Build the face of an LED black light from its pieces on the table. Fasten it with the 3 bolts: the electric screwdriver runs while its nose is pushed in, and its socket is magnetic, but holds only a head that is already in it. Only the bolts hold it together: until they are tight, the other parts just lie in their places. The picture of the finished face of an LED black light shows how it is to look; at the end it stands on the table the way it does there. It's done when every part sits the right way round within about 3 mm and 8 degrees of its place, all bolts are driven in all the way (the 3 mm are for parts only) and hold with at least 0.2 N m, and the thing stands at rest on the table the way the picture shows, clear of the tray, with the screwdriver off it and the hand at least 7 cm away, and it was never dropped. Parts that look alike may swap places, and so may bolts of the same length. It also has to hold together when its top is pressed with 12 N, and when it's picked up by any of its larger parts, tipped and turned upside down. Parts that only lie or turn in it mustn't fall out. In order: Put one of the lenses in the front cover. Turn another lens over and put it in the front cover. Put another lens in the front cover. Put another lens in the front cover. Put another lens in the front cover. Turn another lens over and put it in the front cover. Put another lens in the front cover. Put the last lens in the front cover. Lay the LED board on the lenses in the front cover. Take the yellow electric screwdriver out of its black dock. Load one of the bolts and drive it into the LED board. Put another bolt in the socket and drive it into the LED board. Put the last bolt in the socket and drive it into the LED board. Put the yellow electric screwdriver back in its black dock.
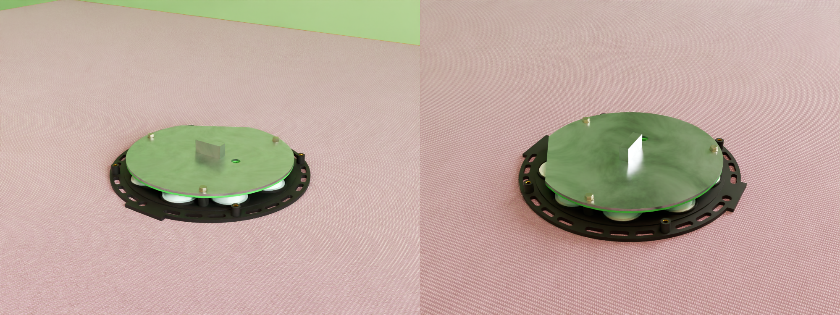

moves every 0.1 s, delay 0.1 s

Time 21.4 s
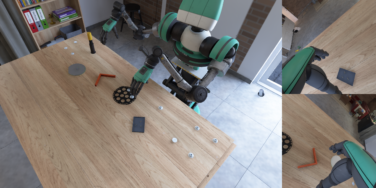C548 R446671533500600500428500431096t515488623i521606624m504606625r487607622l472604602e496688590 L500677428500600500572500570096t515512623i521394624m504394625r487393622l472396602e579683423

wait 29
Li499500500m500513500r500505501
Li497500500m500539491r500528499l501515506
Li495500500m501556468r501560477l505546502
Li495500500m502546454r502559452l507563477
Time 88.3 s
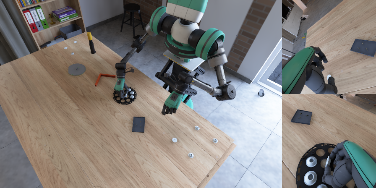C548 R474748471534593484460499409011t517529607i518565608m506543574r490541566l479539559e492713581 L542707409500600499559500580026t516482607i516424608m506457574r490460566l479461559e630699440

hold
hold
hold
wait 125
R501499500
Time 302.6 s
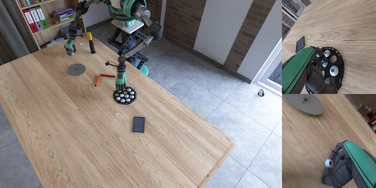C548 R340751597500600500460500409015t517527606i517567607m506544565r490541558l478541553e350691704 L461743483500600500503500600026t517482607i516424607m506456574r490459566l479461560e526668558

R500500501500500500500t500504499
hold
R500500500
Ri500496499
Re514523501
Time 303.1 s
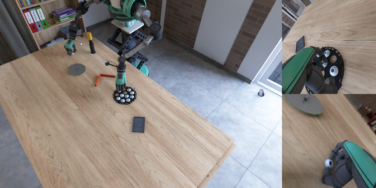C548 R340751597499600500460500409014t517527606i517567607m506545565r490542557l478541552e350691704 L461744483500600500503500600026t517482607i516424607m506456574r490459566l479461560e526668558

hold
hold
hold
hold
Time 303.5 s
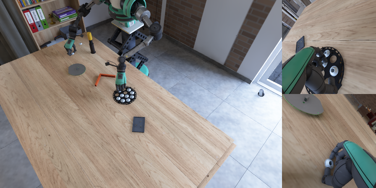C548 R340751597500600500460500409014t517527606i517567607m506545565r490542557l478541552e353697704 L461743483500600500503500600026t517482607i516424607m506456574r490459566l479461560e526668558

hold
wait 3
R500495500 L499493501
R500488500 L499484501
R500477500 L496474506
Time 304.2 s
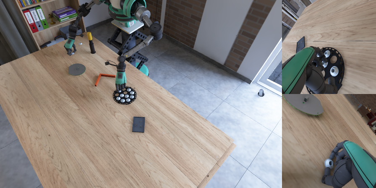C548 R340749597499600500460500409014t517527606i517567607m506545565r490542557l478541552e353697704 L461742483500600500503500600026t517482607i516424607m506456574r490459566l479461560e526668558

R499468502 L491467513500502500500
R498460503i501496499 L483466521500506499500
R497456503 L476470529500511499500
R496454503 L473476534501513500500
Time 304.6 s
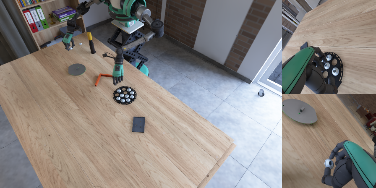C548 R340735598499600500459499409014t517527606i517567607m506545565r490542557l478541552e351693705 L455728490500600499509501600026t517482607i516424607m506456574r490459566l479461560e529663559

R495453504 L471480537501513500500
R494452505 L471482539501512500500
R493452505e490481498 L472484539501511500500
R492452505 L472483539500511500500
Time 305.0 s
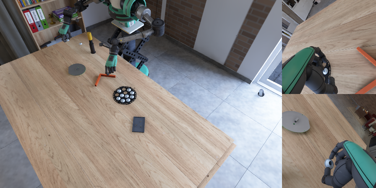C548 R337712600499600500459499409014t517527606i518567607m506545565r490542557l478541552e346684705 L441719508500600499529500596026t517482607i516424607m506456574r490459566l479461560e529661559

R492453505 L472482539500513500500
R492458505 L471483539501514500500
R493464504 L470484539501514500500e487507494
R495473503 L472485537500513500500
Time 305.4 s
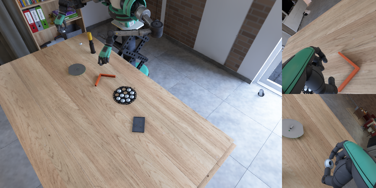C548 R333694602499600500459500409014t517527606i518567607m506545565r490542557l478541552e343678703 L428711525500600499548500588026t517482607i516424607m506456574r490459566l479461560e525664557

R497482502 L476486533500511500500
R499492502 L482491526501508500500
L488493516501506500500
L493496508
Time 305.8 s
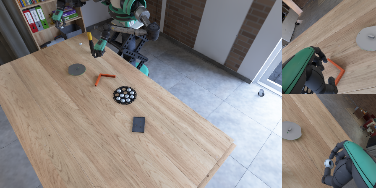C548 R333689603499600500459500409014t517527606i518567607m506545565r490542557l478541552e343676702 L420707536500600499559500581026t517482607i516424607m506456574r490459566l479461560e520667555

L498498503500501500500
hold
hold
hold
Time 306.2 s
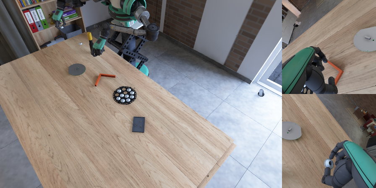C548 R333689603499600500459500409014t517527606i518567607m506545565r490542557l478541552e343676702 L419706537500600499559500580026t517482607i516424607m506456574r490459566l479461560e519667555

L500500500
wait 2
R500499500 B500502500
B500506500
B500513500
B500521500
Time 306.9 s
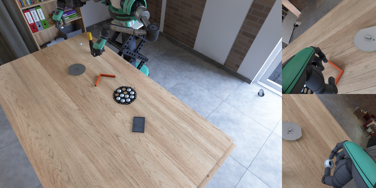C548 R334689601500600500459500409014t517527606i518567607m506545565r490542557l478541552e345676700 L421706535501600499559500580026t517482607i516424607m506456574r490459566l479461560e521667553

B500528500
B500534501
B500540501
B500545500
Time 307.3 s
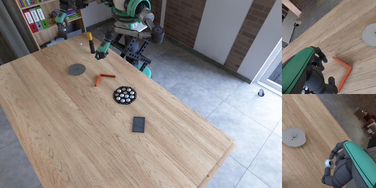C548 R344689590499600500460500409014t517527606i518567607m506545565r490542557l478541552e354676689 L431706524501600499559500581026t517482607i516424607m506456574r490459566l479461560e531667542

B500550500
B500554500
B500558500
B500560501
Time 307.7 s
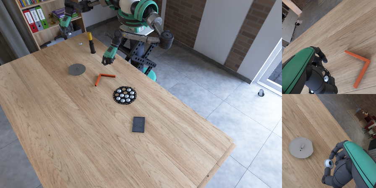C548 R358689576499600500460500409014t517527606i518567607m506545565r490542557l478541552e366676677 L445706510500600499559500580026t517482607i516424607m506456574r490459566l479461560e543667530

B499562501
B499563501
B500562500
B500561500
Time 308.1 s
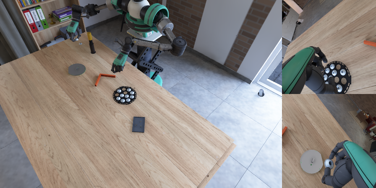C548 R377689556499600500460500408014t517527606i518567607m506545565r490542557l478541552e385676658 L464706490500600499559500581026t517482607i516424607m506456574r490459566l479461560e562667511

B500560501
B500557501
B500553500
B500549500
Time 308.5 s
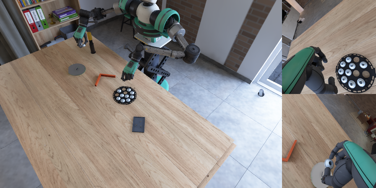C548 R397689535499600500460500408014t517527606i518567607m506545565r490542557l478541552e406676635 L484707470500600500559500581026t517482607i516424607m506456574r490459566l479461560e584667489

B500544501
B500539501
B500533500
B500526500
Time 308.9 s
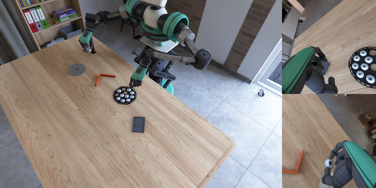C548 R409689522499600500460500408014t517527606i518567607m506545565r490542557l478541552e418676623 L496707457500600500559500581026t517482607i516424607m506456574r490459566l479461560e596667476

B500519500
B500512500
hold
hold
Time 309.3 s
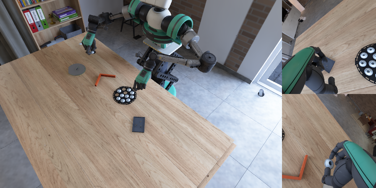C548 R413689518499600500460500408014t517527606i518567607m506545565r490542557l478541552e422676618 L500707453500600500559500581026t517482607i516424607m506456574r490459566l479461560e600667472

hold
hold
hold
hold
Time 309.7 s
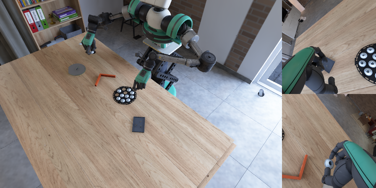C548 R413689519499600500460500408014t517527606i518567607m506545565r490542557l478541552e422676618 L500706453500600499559500581026t517482607i516424607m506456574r490459566l479461560e600667472

hold
hold
hold
hold
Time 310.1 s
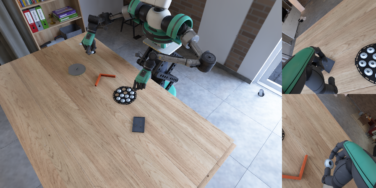C548 R413689519499600500460500408014t517527606i518567607m506545565r490542557l478541552e422676618 L500706453500600499559500581026t517482607i516424607m506456574r490459566l479461560e600667472

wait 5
R502502499
R508506496500499500500
R516512491500498500500
R523519486500496500500
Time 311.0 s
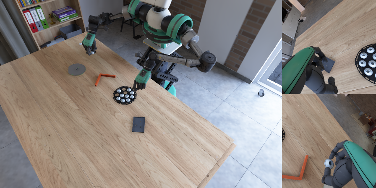C548 R415691518499600500461500408014t517527606i518567607m506545565r490542557l478541552e423677617 L500706454500600499559500581026t517482607i516424607m506456574r490459566l479461560e600667472

R529525483500495500500
R533529481500495500500
R535530481500494500500
R535530482500494500500
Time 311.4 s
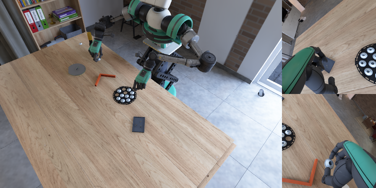C548 R426700511500600500467500406014t517527606i518567607m506545565r490542557l478541552e425682613 L500706453500600499559500581026t517482607i516424607m506456574r490459566l479461560e600667472

R536530482499494500500
R536531481499495500500
R535531481500496500500
R535531481500496500500
